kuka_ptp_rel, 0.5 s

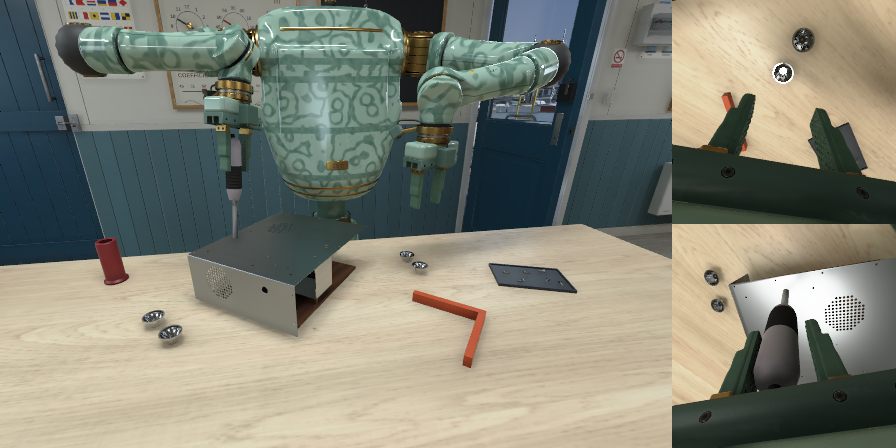R joints 88 59 -91 143 -145 114 -11, 328 -233 256, 15 -9 -98, -82 54 -17, 41. L joints 84 43 -99 120 106 -95 135, 369 158 176, -4 -2 -100, -47 88 0, 54. Torso joints 375. Base. Camera 981 -118 364, -93 12 -35, 14 99 -1

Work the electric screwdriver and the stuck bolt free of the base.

R: PTP_REL {A1 0.26, A2 -0.25, A3 -0.16, A4 0.20, A5 -0.36, A6 0.42, A7 0.21}
R: GRIP(40.2)
